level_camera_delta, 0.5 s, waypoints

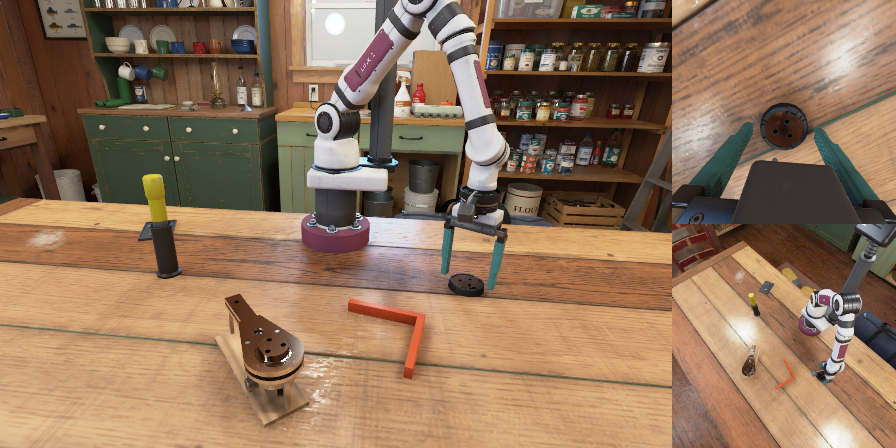R 260 366 639, 0 100 -1, 77 -1 -63, 80. Camera 395, 0 38 93, 100 -1 0

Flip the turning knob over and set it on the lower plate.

R501513501500505500500
